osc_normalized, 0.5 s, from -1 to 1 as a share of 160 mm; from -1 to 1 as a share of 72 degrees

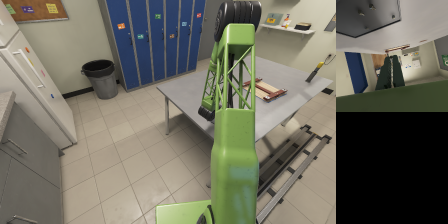R 727 -287 92, 50 -74 -45, 83 55 0, 6. Base. Head -5 42. Camera 23 187 748, 74 -7 -67, -9 -100 0

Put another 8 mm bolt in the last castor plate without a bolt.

[0.000, 0.003, 0.000, 0.000, 0.000, 0.000, 1.00, 0.029, -0.057, -0.005, 0.000, 0.000]
